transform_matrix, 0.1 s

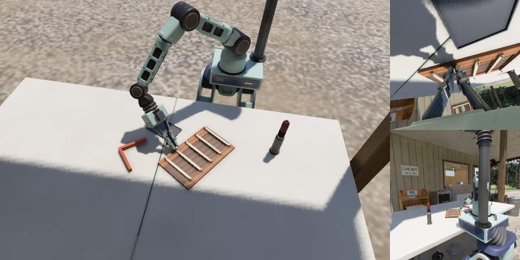R 517 -214 40, 38 60 -70, -83 55 2, 7. Base. Camera 1290 -49 1035, -66 -6 -75, -15 99 5
matrix: -0.397 -0.835 0.381 0.517 -0.580 0.550 0.600 -0.214 -0.711 0.017 -0.703 0.040; gripper: 0.007
base: 0.000 0.000 0.000

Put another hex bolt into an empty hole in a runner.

matrix: -0.397 -0.835 0.381 0.517 -0.580 0.551 0.600 -0.215 -0.711 0.017 -0.703 0.038
